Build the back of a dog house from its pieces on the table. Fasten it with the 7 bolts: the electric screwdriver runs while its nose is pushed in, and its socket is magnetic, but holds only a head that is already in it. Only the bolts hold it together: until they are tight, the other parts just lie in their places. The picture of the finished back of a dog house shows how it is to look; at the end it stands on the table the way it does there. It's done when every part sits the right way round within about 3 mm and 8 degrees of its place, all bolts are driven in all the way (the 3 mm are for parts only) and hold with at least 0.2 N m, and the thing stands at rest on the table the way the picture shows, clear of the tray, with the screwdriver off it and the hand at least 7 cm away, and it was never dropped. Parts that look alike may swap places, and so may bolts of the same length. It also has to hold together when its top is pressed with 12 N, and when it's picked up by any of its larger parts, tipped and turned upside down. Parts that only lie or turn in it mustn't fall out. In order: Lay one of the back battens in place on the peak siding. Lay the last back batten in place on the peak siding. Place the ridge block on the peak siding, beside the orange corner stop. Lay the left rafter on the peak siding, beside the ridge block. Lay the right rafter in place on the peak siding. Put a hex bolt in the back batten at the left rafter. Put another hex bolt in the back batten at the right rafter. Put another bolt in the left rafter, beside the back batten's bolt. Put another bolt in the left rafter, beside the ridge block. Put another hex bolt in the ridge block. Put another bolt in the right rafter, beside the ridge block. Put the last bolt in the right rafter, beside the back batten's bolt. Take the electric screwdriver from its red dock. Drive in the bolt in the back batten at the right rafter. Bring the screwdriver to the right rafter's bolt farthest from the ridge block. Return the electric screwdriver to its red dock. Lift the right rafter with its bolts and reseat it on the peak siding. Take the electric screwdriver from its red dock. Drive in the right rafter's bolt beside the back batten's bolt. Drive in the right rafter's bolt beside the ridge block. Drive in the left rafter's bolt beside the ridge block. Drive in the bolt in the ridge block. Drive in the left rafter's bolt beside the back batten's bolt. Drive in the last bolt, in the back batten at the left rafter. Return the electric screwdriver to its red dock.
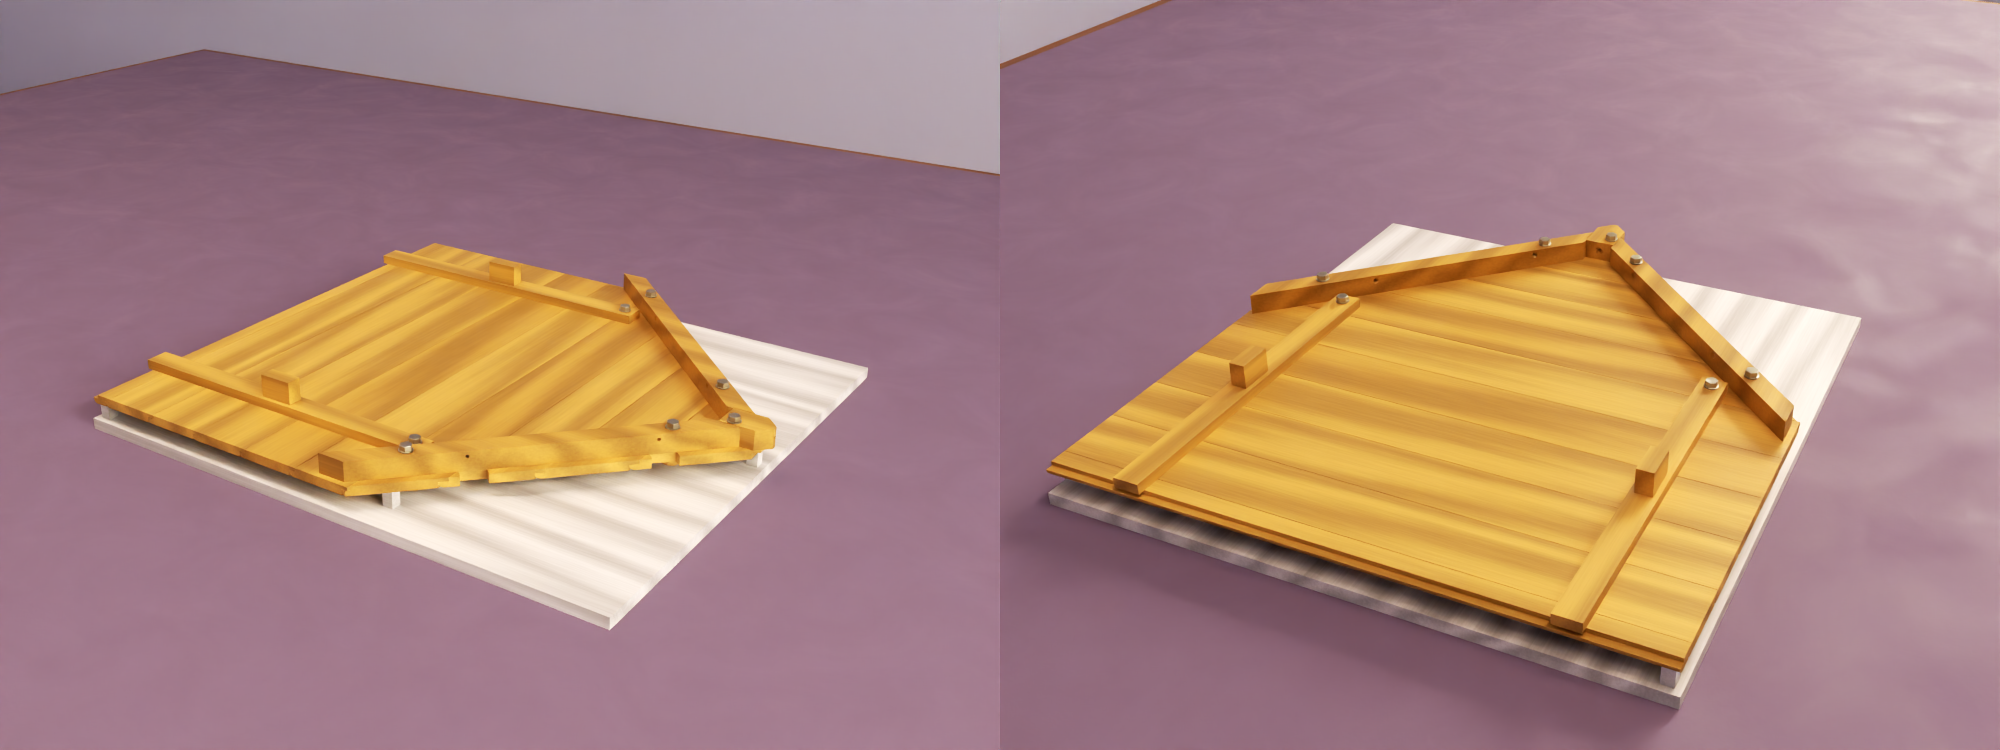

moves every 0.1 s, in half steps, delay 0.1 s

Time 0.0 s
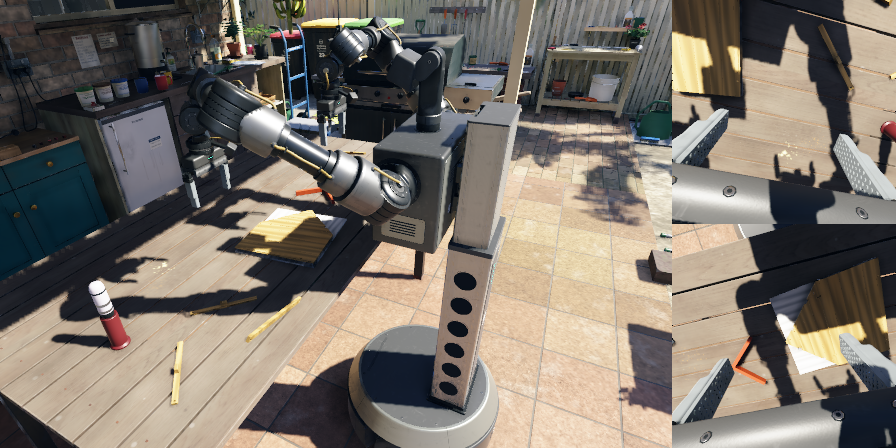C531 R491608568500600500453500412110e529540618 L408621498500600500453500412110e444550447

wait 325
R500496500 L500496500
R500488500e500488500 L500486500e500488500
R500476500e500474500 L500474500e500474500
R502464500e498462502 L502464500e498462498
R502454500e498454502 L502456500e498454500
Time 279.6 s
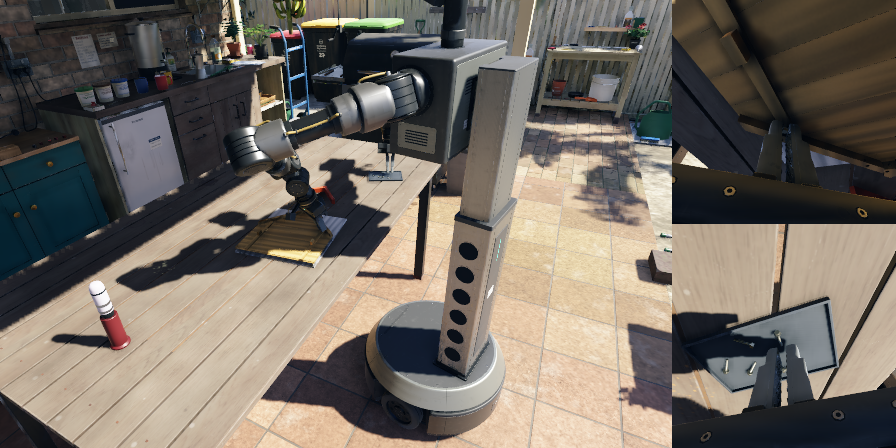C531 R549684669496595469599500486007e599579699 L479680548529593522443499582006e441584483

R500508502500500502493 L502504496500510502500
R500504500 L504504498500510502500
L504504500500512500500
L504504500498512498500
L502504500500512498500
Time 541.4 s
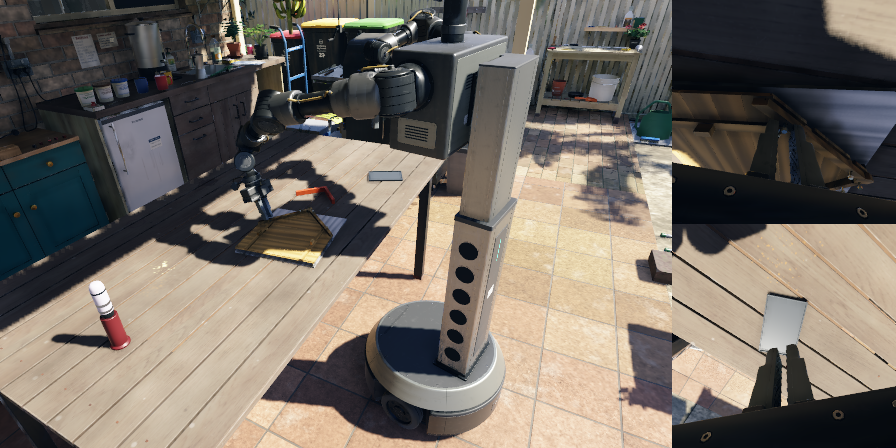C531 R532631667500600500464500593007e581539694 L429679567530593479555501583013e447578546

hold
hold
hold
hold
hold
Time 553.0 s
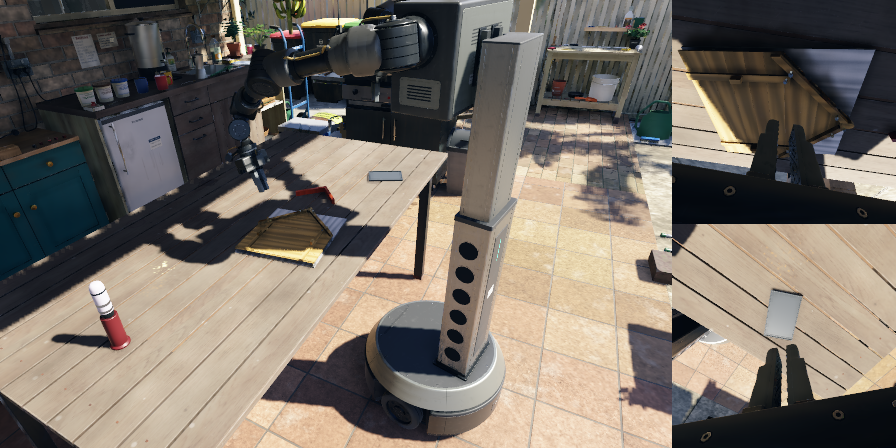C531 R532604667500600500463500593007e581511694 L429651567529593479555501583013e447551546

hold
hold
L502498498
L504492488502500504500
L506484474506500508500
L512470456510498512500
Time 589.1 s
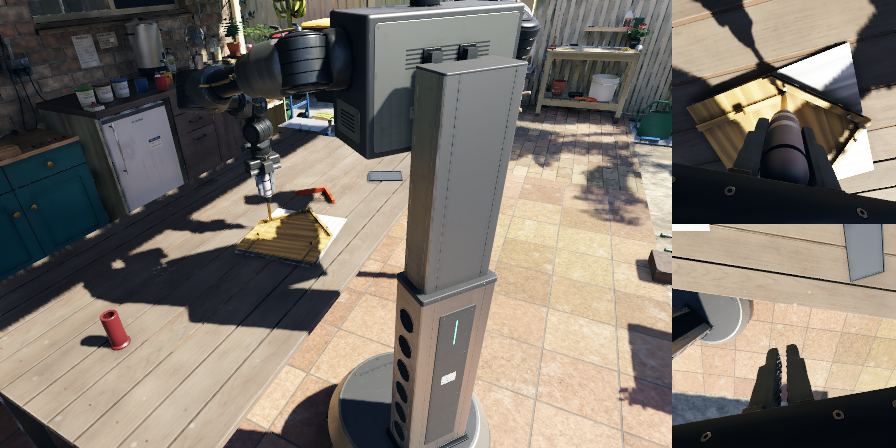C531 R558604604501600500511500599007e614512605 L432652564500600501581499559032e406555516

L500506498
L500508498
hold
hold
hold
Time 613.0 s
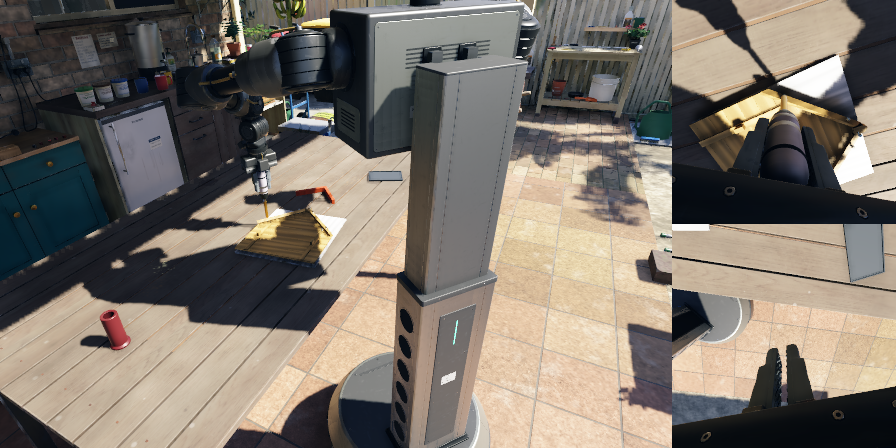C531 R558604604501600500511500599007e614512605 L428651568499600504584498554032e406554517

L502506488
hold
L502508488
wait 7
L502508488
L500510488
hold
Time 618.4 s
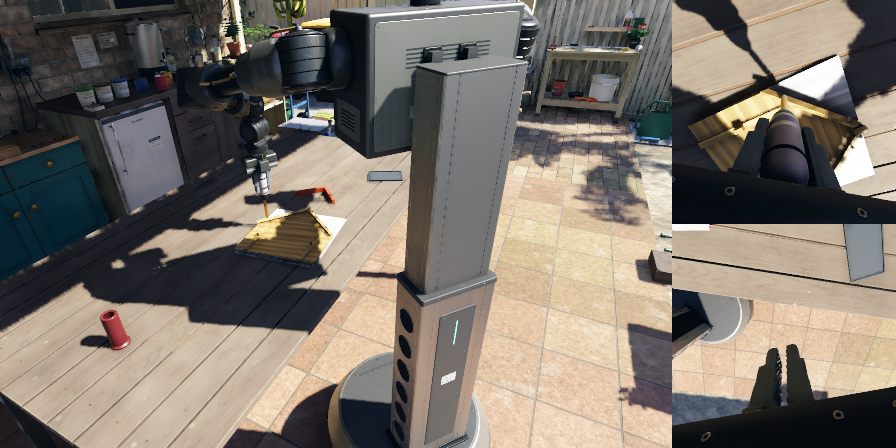C531 R558604604501600500511500599007e614512605 L428652568499600504584499554032e406554517

hold
hold
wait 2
L500512488
hold
hold
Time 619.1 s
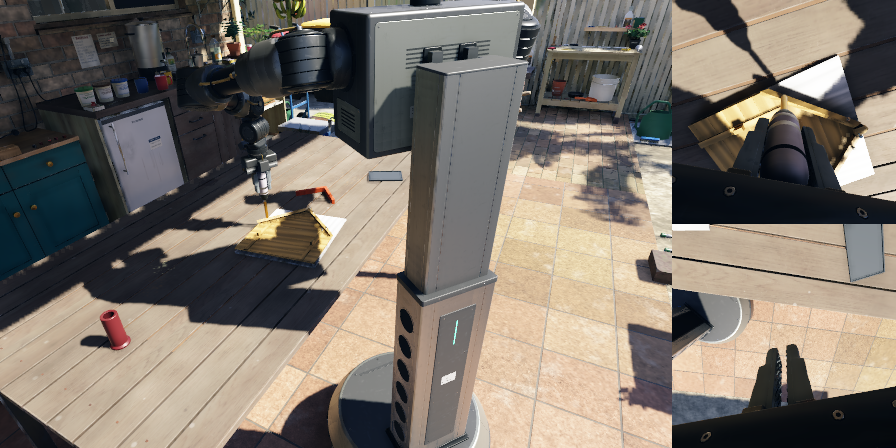C531 R558604604501600500511500599007e614512605 L428652568499600504584499554032e406554517

hold
hold
hold
hold
hold
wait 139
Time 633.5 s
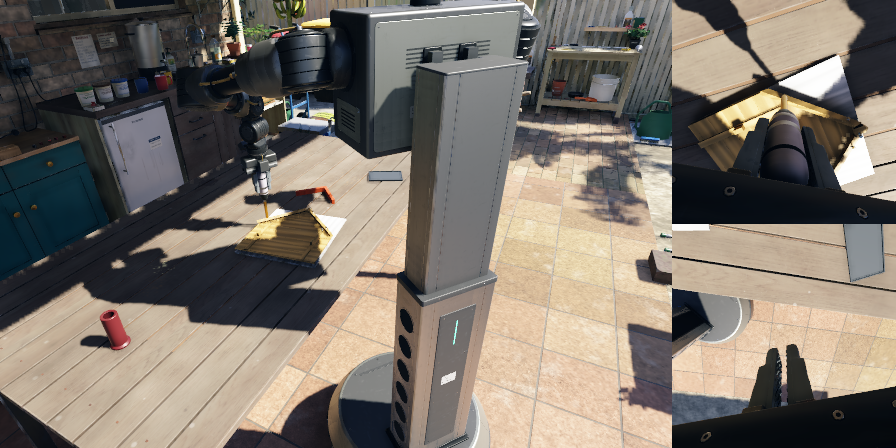C531 R558604604501600500511500599007e614512605 L428652568500600504584498554032e406554517

hold
hold
hold
hold
hold
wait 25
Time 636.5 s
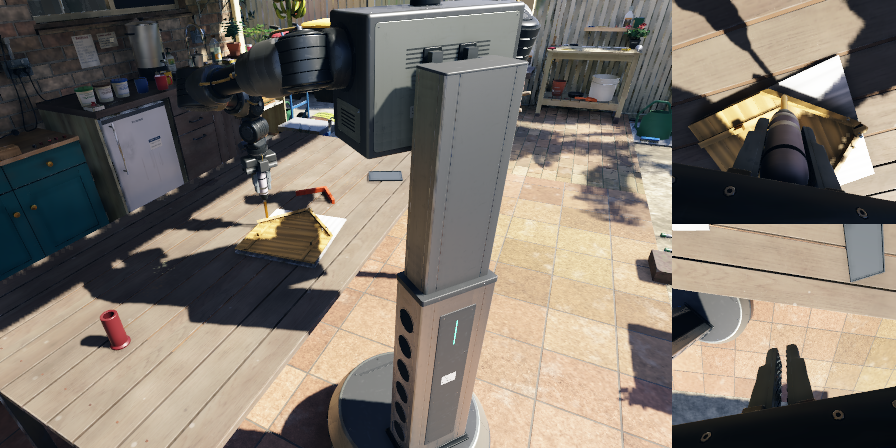C531 R558604604501600500511500599007e614512605 L428652568500600504584498554032e406554517

hold
hold
hold
hold
hold
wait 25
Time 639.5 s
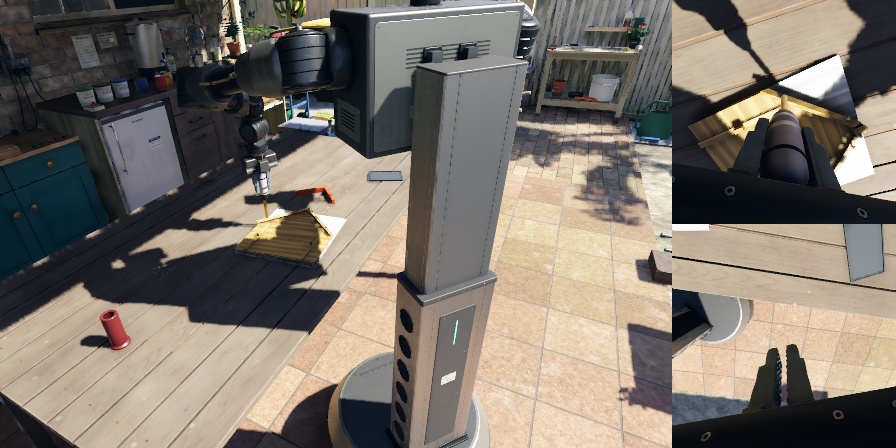C531 R558604604501600500511500599007e614512605 L428652568500600504584498554032e406554517

hold
hold
hold
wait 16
L500512490
L500510492
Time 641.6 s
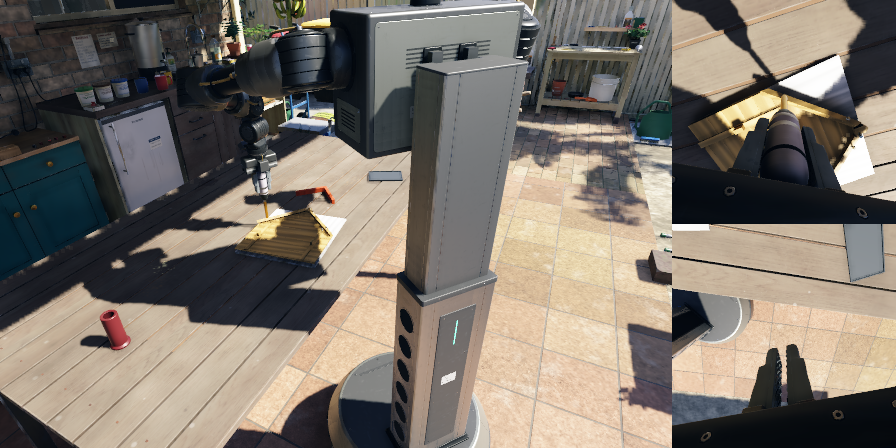C531 R558604604501600500511500599007e614512605 L428652568500600504584498554032e406554517

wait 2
L500508492
hold
L500506492
hold
L500506492
L500504492
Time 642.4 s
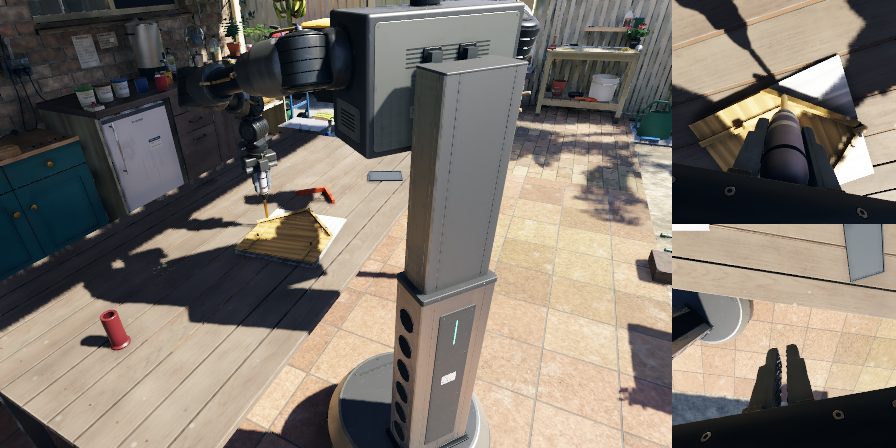C531 R558604604501600500511500599007e614512605 L428651568500600503584499554032e407554517

L498504492
L498504492
hold
L500504494
hold
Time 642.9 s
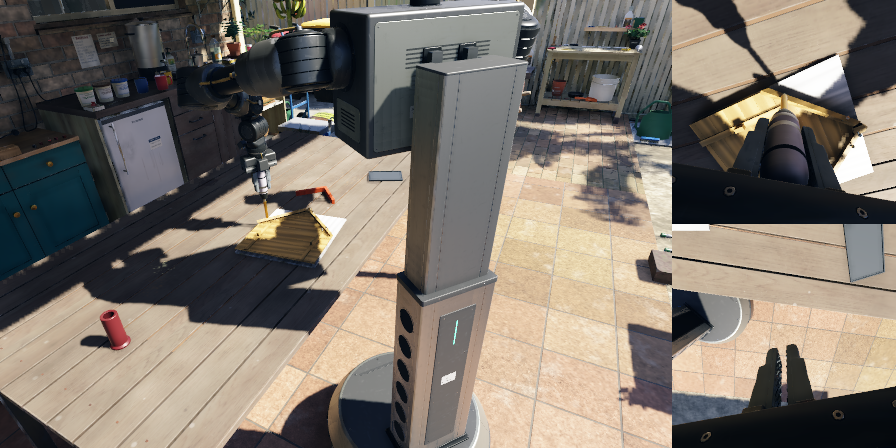C531 R558604604501600500511500599007e614512605 L428651568500600503584498554032e406554517

L500502494
hold
L498504494
hold
hold
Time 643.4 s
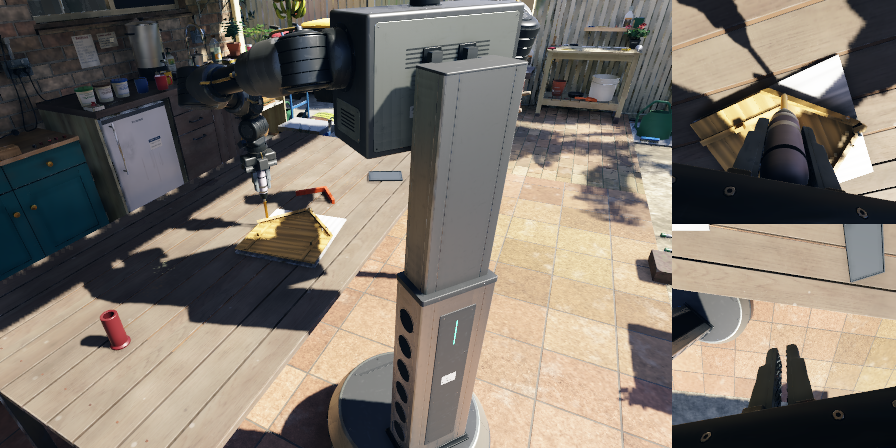C531 R558604604501600500511500599007e614512605 L428651569500600502584499554032e407553517

L500504494
hold
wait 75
L500502494
L498502492
hold
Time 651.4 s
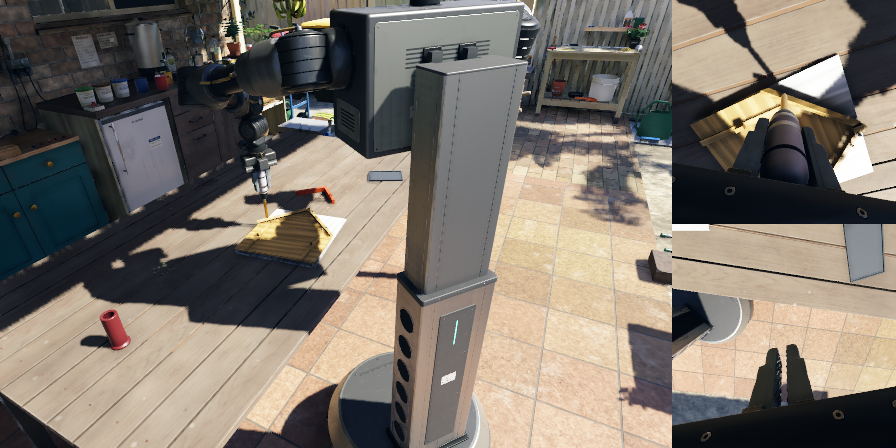C531 R558604604501600500511500599007e614512605 L428651569500600502584499554032e407553517

L500500492
L502498494
hold
hold
L502500496
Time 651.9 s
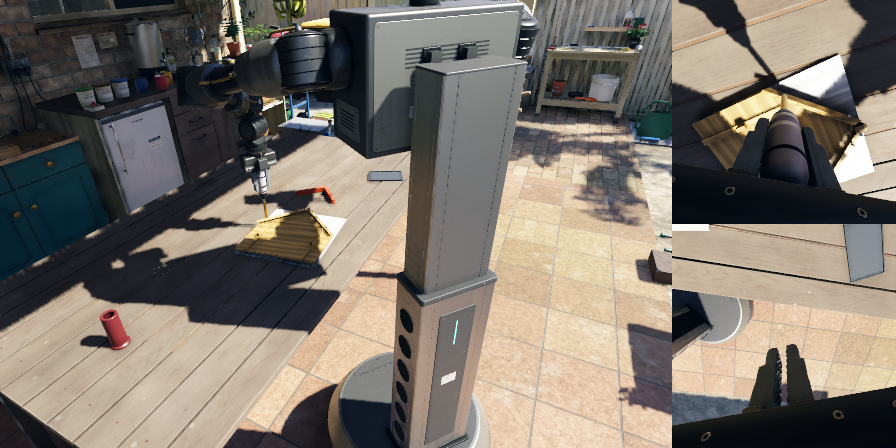C531 R558604604501600500511500599007e614512605 L428650568500600502584499554032e406553517

hold
hold
hold
hold
hold
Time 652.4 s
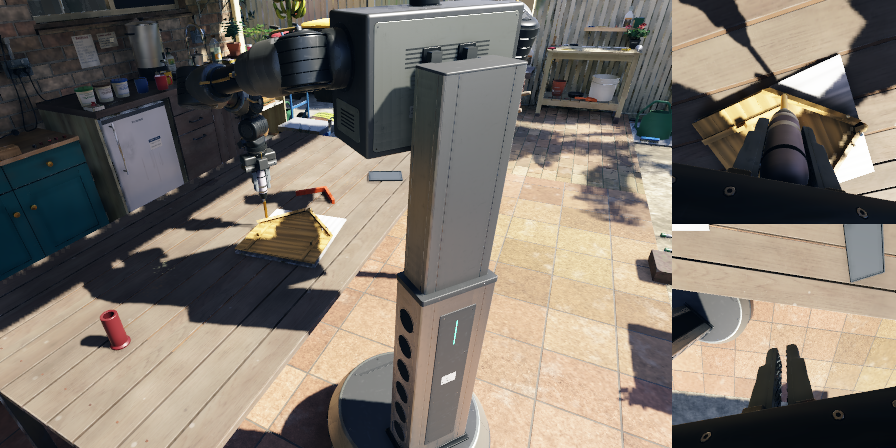C531 R558604604501600500511500599007e614512605 L428650568500600502584499554032e406553517

hold
hold
hold
hold
hold
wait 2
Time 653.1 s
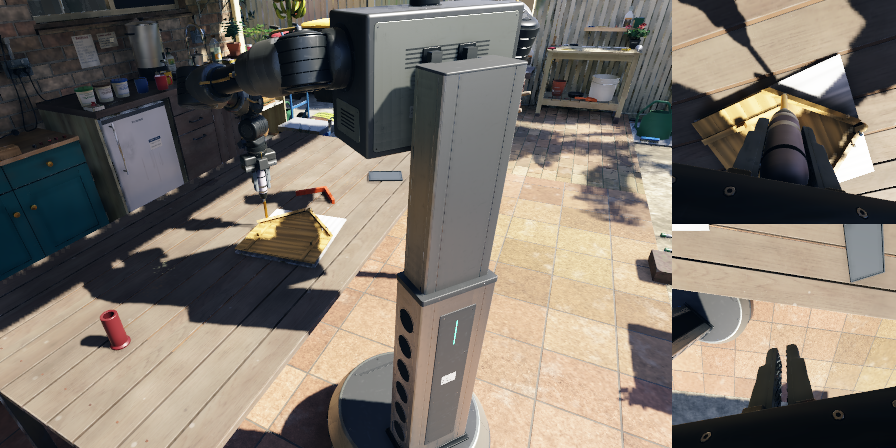C531 R558604604501600500511500599007e614512605 L428650568500600502584499554032e406553517

hold
hold
hold
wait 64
L502502496
hold
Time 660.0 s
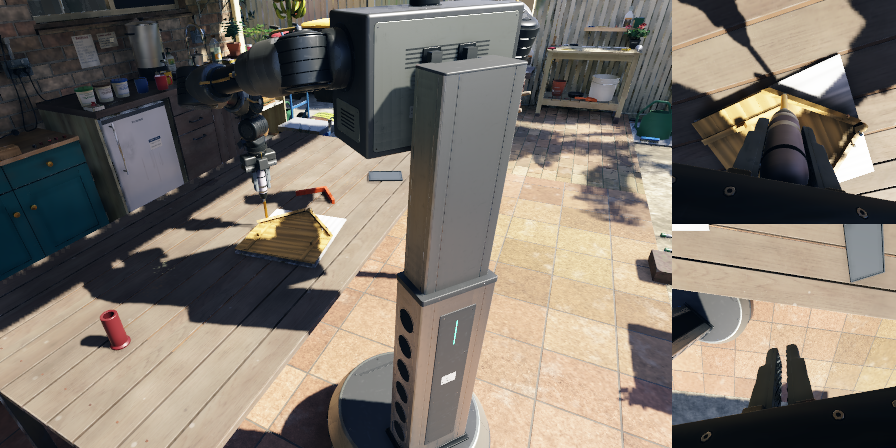C531 R558604604501600500511500599007e614512605 L428650568500600502584499554032e406553517

hold
L502502494
L502504494
hold
L502506496
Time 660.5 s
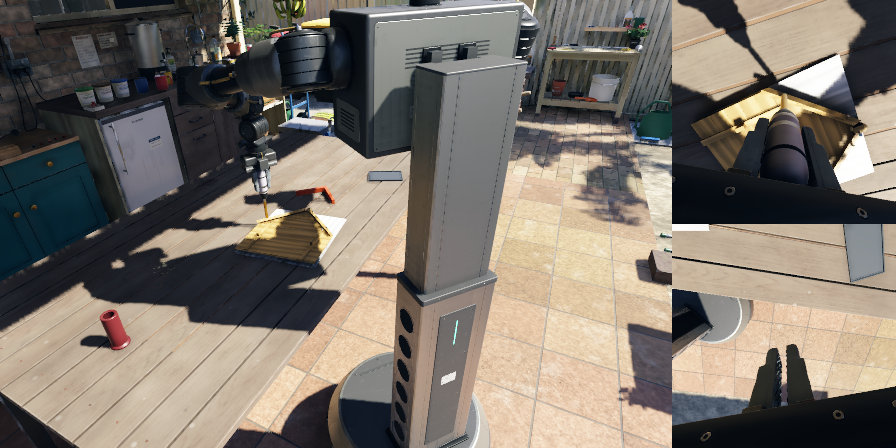C531 R558604604501600500511500599007e614512605 L428651568500600502584499554032e406553517

hold
L502506494
hold
hold
hold
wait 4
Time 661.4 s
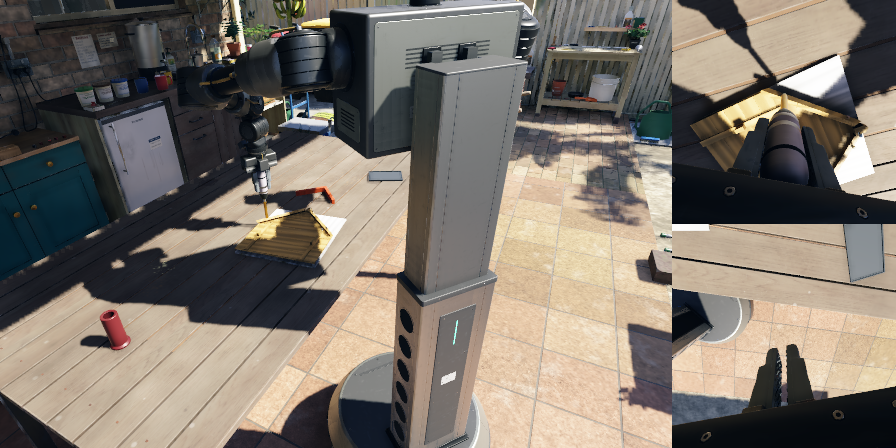C531 R558604604501600500511500599007e614512605 L428651568499600502584499554032e407554517

L502502494
R500506500
R500516500
R500526498e500526500 Le496512502
R500532500
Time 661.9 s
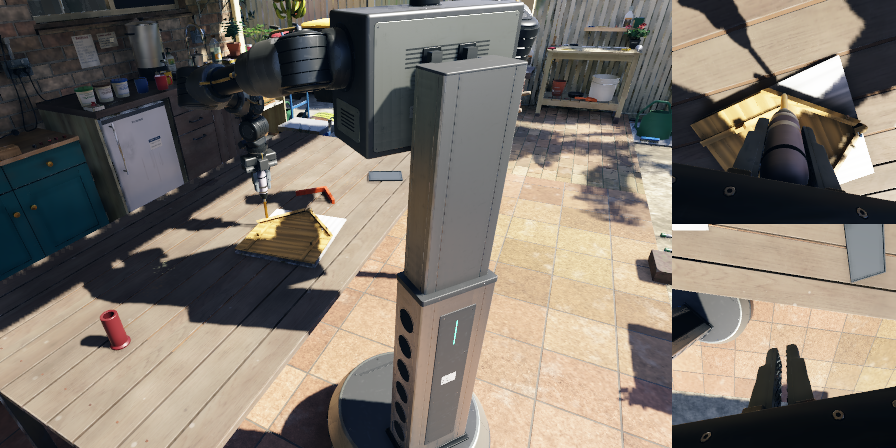C531 R558606604501600500511500599007e613513606 L428651568499600502584499554032e407554517

R500534500e502538498 Le492520502
R500532500e502536496 Le492518502
R500532498
R500524500e500526496 L502502494e496512504
R500516500 L502504492
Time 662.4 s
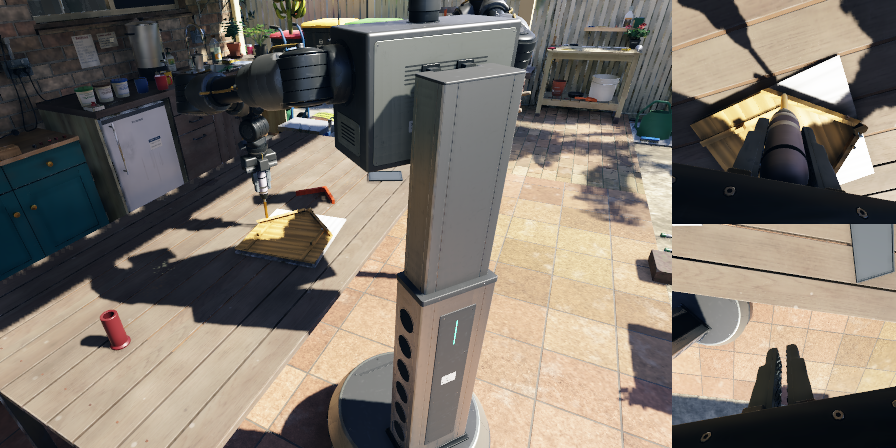C531 R558614604501600500511500599007e613522606 L428651568499600502584499554032e405557517

R500508498
hold
hold
hold
hold
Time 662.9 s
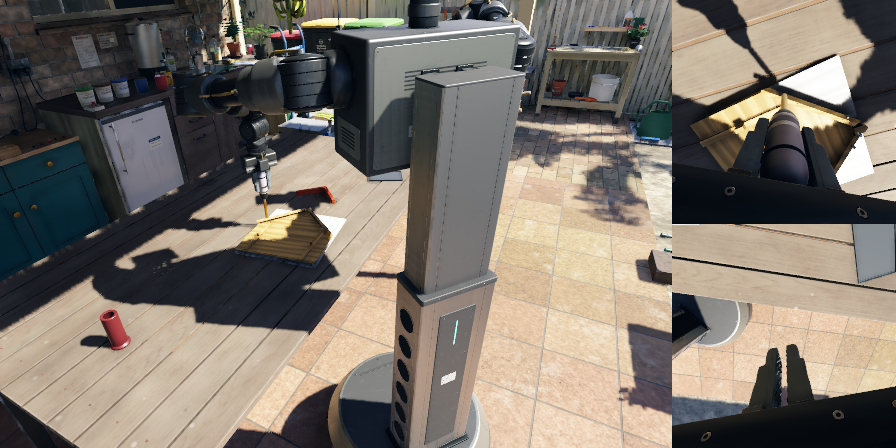C531 R558616604501600500511500599007e613524606 L428651568499600503584499554032e404558516

L502504494
hold
hold
hold
hold
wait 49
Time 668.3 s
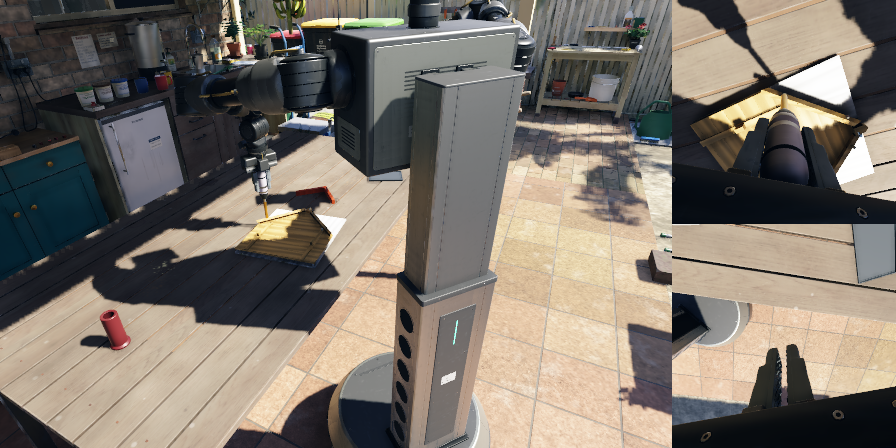C531 R558617604501600500511500599007e613524606 L428651568499600502584499554032e404558516

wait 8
R500502500
R500508500 L502502494
R500516498 Le500510502
R500524498
R502530500e502532498 Le498516502
R500534500
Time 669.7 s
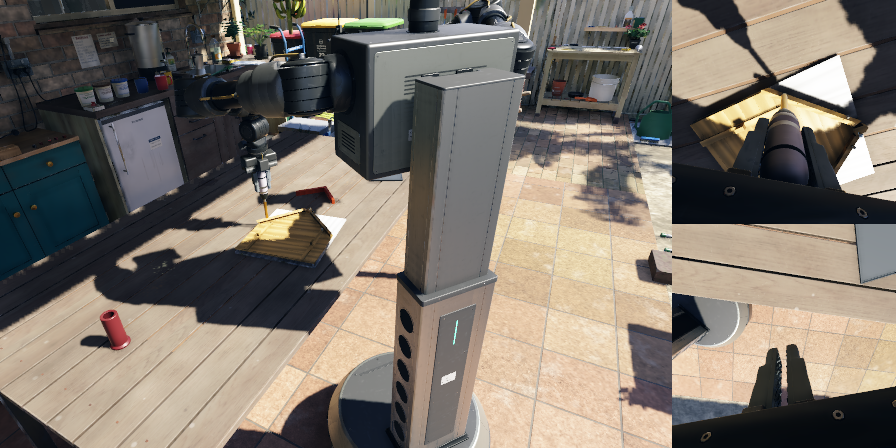C531 R558620604501600500511500599007e613527606 L428651568499600503584499554032e404559516

R500540498e502542498 Le496520502
R500538500e502542498 Le496520502
R502542498e502546496 Le496524502
R500536500
R498534500e500536496 Le498516502
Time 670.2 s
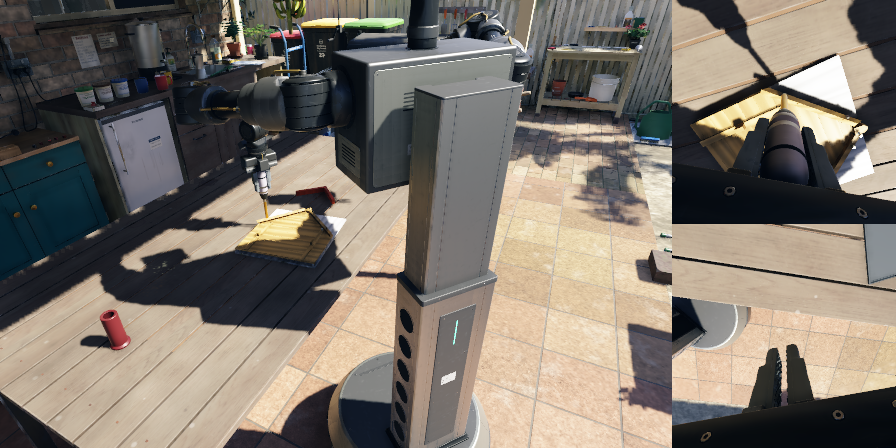C531 R558630604501600500511500599007e613538606 L428651568499600502584499554032e403564515

R498530500
R500526498e502528496 L500504494e498516502
R500516500 L500504494
R502510498
hold
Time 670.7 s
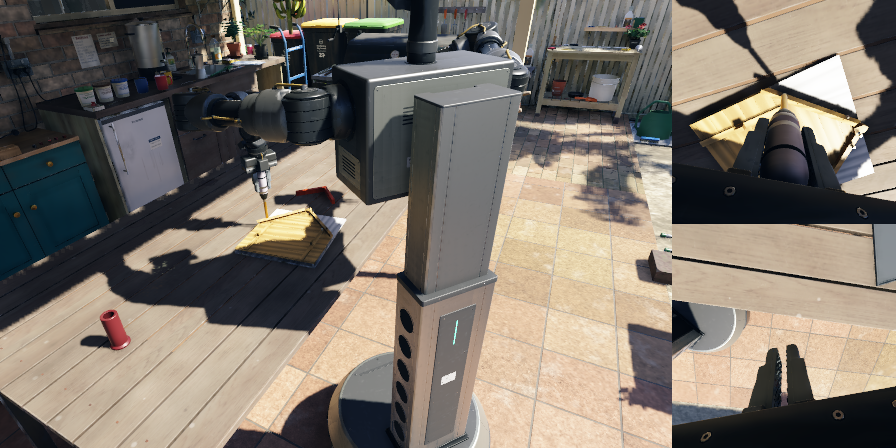C531 R558638604501600500511500599007e613545606 L428651568500600503584499554032e402567515

hold
hold
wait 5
R500506498 L502502494
R500512498
R500520500 Le502510504
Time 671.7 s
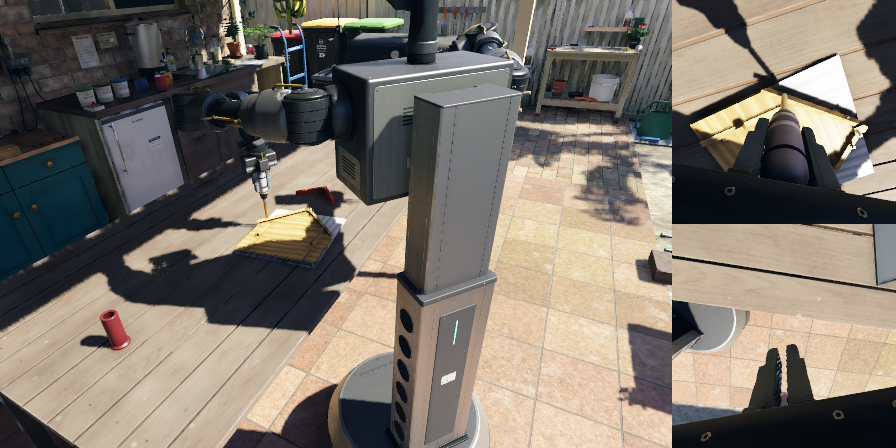C531 R558638604501600500511500599007e613545606 L428651568500600503584499554032e402567515

R500524500
R500530500e502534498 Le500518502
R500534500
R500540500e502542498 Le500516502
R498538500e500542498
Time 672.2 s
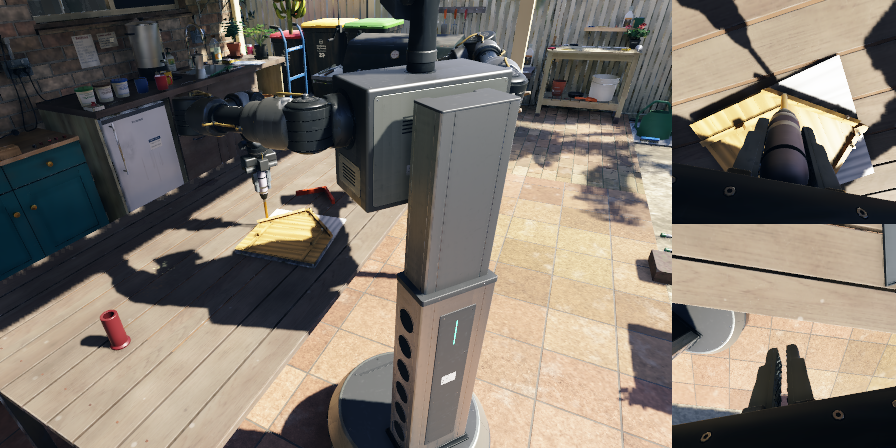C531 R558645604501600500511500599007e613552607 L428651568499600503584499554032e402570515

R500544498
R500542500e502542496
R500540500e502544496
R502540498
R500534498e502534496
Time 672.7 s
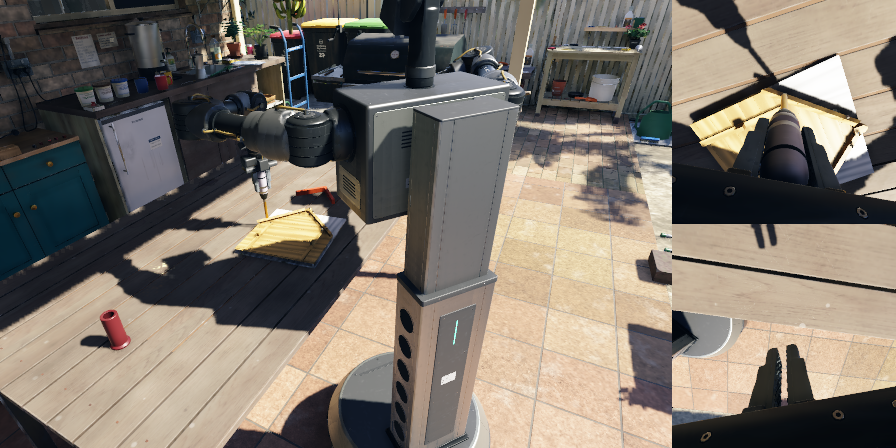C531 R558657604501600500511500599007e613564607 L428651568500600503584499554032e401572514

R500530498e500532494
R500526498
R500516500 L500502494
R498512500e500512496 L502504494
hold
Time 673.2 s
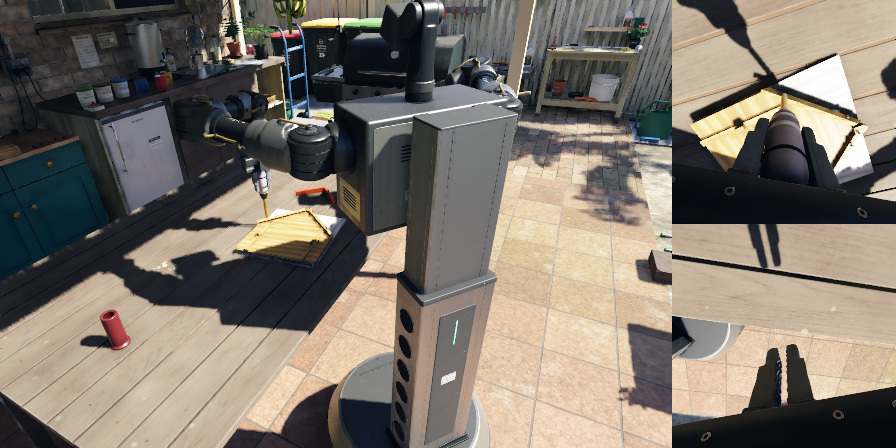C531 R558664604501600500511500599007e613570607 L428651568500600502584499554032e401572514

hold
hold
hold
hold
hold
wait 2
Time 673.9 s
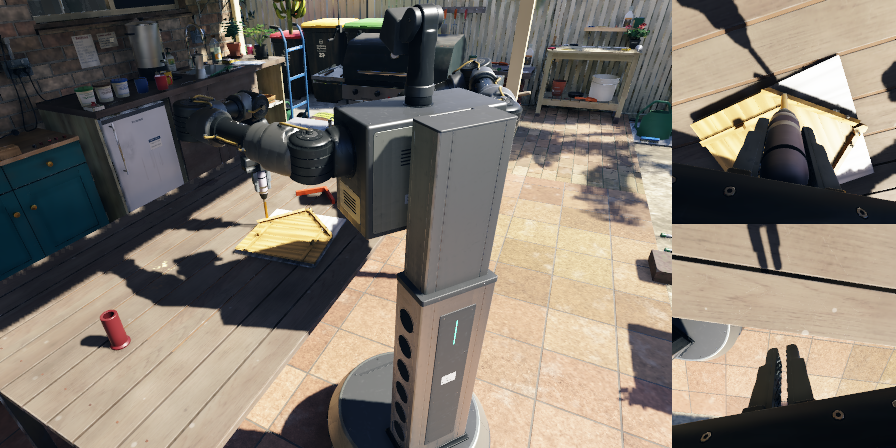C531 R558665604500600500511500599007e613572607 L428651568499600503584499554032e401573514

hold
hold
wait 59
L504504498 B500500501
R496500500 L504504500 B500500504
R492500500500498500500 L506504502496502498500e508494510 B500500508
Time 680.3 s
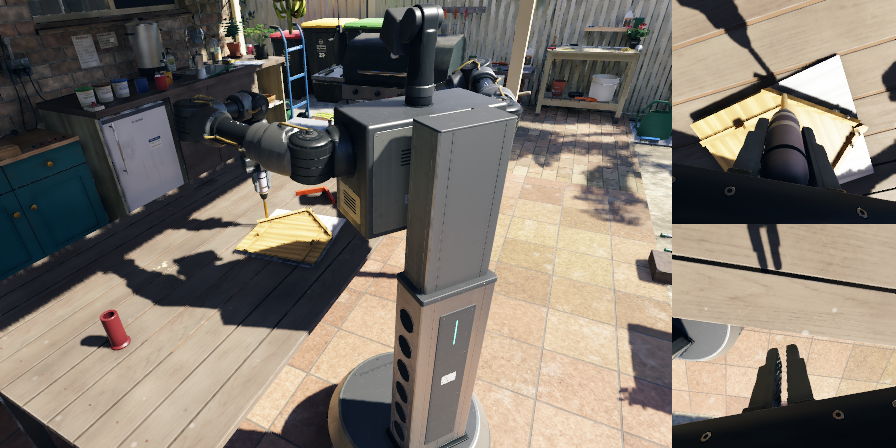C531 R558665604501600500511500599007e613572607 L428651568499600502584499554032e401573514

R488500500 L506504502 B500500512
R484498500500496500500 L508504504494504498500 B500500515
R484498500 L514504506 B500500517
R488500500 L518498522498506500500 B500500519
R492500500500498500500 L522498528500506502500 B500500520
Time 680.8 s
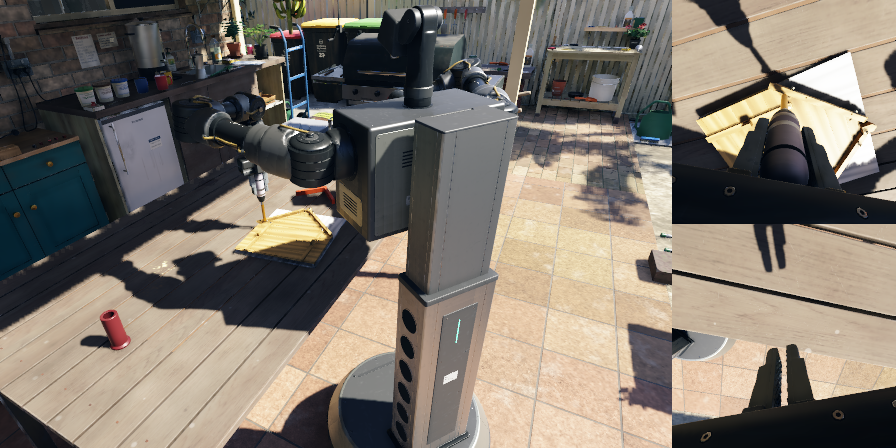C531 R549664605501600500505500600007e604572610 L426652565501600500583499556032e402572511

R494500500 L524496530502508502500 B500500522
R494500500500498500500 L526496532502508500500 B500500522
R494500498 L526498534502508500500 B500500523
L528498536500508500500 B500500522
L528498536500508500500 B500500521
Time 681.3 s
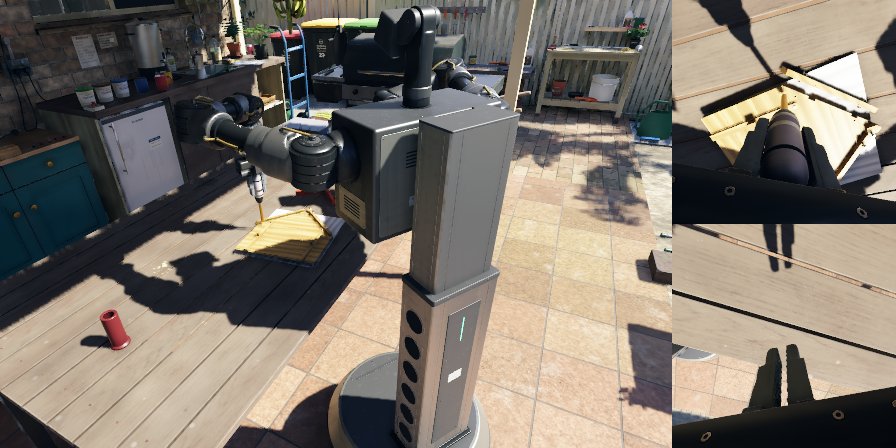C531 R536665604501600500495500600007e590572614 L424652563500600500582499557032e404572507

R504500500 L530496536500508500500 B500500519
R508498500 L528498532500508500500 B500500517
R510498500500502500500 L526498530502508500500 B500500514
R510500502 L522498528502506500500 B500500511
R512500502500502500500 L518498524500506500500 B500500508
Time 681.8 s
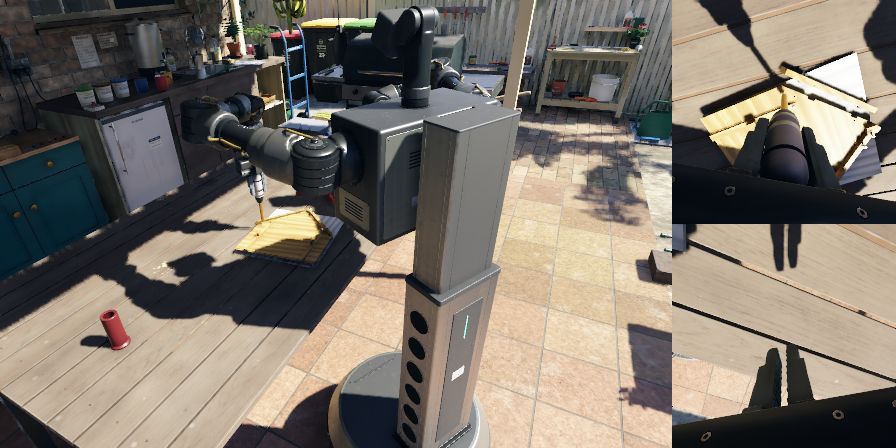C531 R528664603501600500489500599007e582572617 L425652564501600500582499557032e408572507

R514500502500504500500 L516498520 B500500505
R514500502 L514498516500504500500
R514500500500502500500 L512496512
R510500500500502500500 L506498508
R508500500 L504498504500502500500
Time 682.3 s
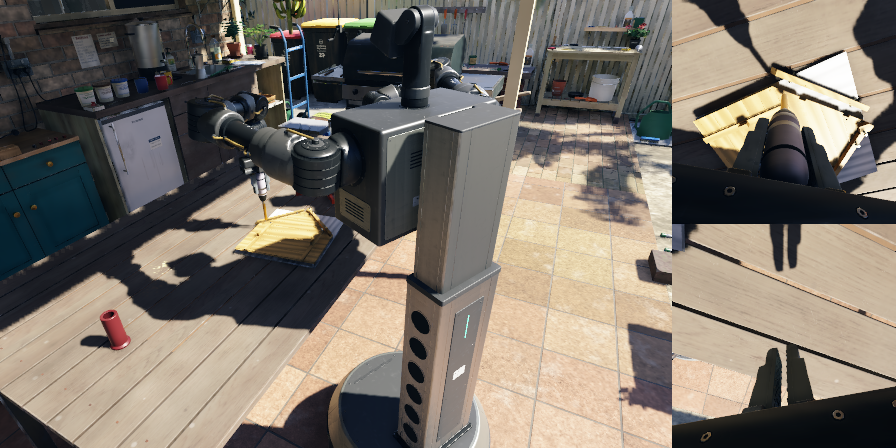C531 R529665604501600500490500599007e582572618 L427652567501600500583499555032e412571509

hold
hold
hold
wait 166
R500496500 L500494500
R500486500 L500484500
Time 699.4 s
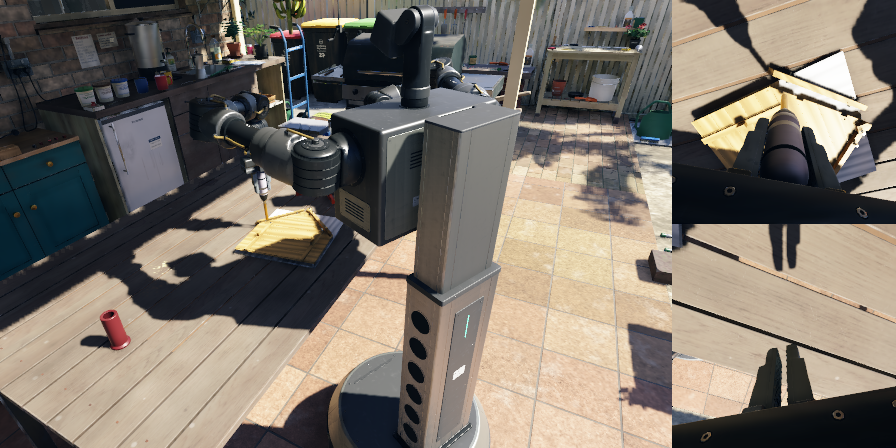C531 R530665604501600500490500600007e583572618 L428652567501600500584499554032e413571510

R500474500e500474500 L502472500e500474500
R502462498 L502460498e500460500
R502454498e498452500 L502452498e500450500
R502448498e500448500 L500446498e500446500
R500440500e500440500 L500438500e500438500
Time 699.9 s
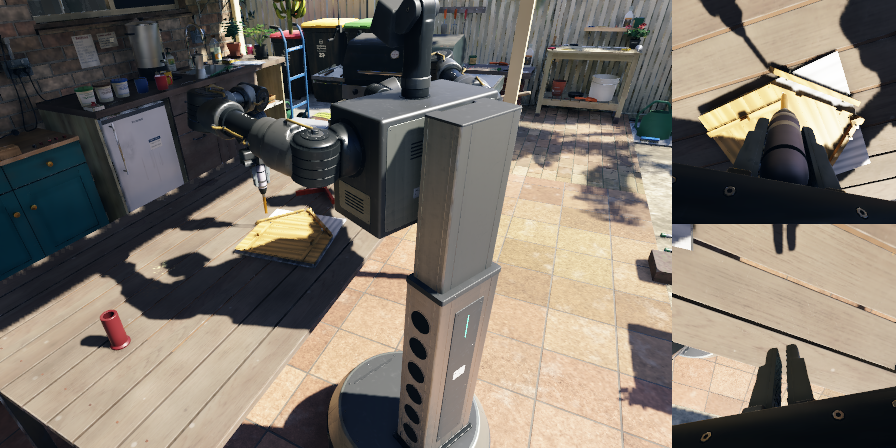C531 R530657604501600500490500600007e583564618 L428644567501600500584499554032e413564510

R500432500e498432502 L500432500e500432500
R500428500e498428502 L500426498e498428502
R500424498e498426502 L500422498e498424502
R500424498e498424504 L502422498e496424504
R500426500e496424506 L500424500e496422504
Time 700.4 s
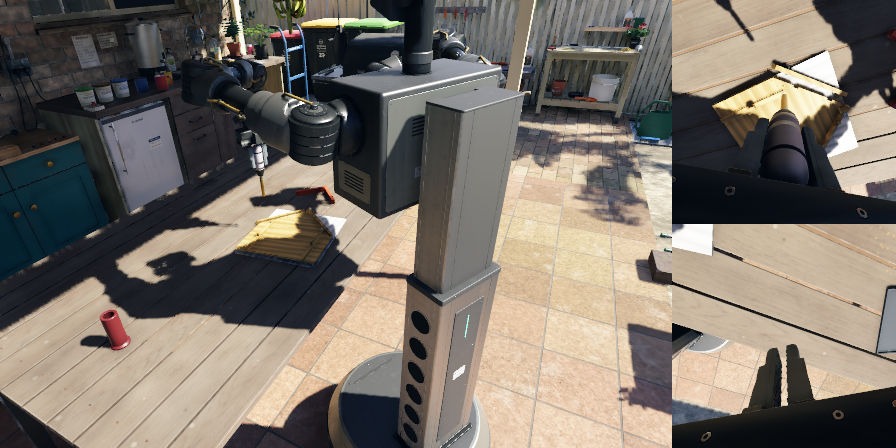C531 R530639604501600500490500600007e584547617 L428626567501600500584499554032e413546510

R502430500e496428508 L500428500e494426506
R502434500e496434510 L500432500e492430506
R500438500e496440512 L502438500e490438508
R500448500e494446514 L500446500e490444508
R500458500e494456514 L500456500e488452508
